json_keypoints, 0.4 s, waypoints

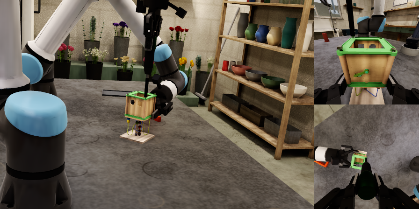R 382 -70 323, -5 -3 -100, -51 -86 5, 34. L 398 -10 82, -66 -70 -26, -73 68 1, 74. Camera 67 -1169 439, 30 92 -26, 95 -28 10
{"right": {"points": [387.4, -67.1, 442.9, 395.7, -47.0, 321.8, 368.1, -93.9, 324.3]}, "left": {"points": [477.3, 73.8, 113.2, 363.6, 21.7, 82.4, 432.1, -42.6, 81.5]}}

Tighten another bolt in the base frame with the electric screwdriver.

{"right": {"points": [386.9, -67.6, 438.9, 392.9, -51.3, 317.9, 369.6, -90.9, 320.2]}, "left": {"points": [477.4, 73.9, 113.1, 367.0, 18.6, 82.3, 428.7, -39.4, 81.9]}}
